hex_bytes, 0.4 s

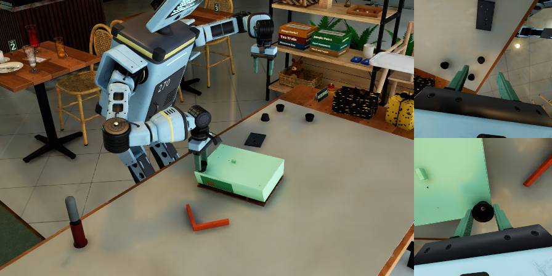R -56 944 1413, 0 100 -1, -44 0 -90, 44. L 237 768 1916, 0 100 0, -90 0 44, 62. Base. Camera 1060, -2 51 86, 100 4 0

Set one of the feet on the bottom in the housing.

80080180081B7FE7FF73580080080080080080070C800800800
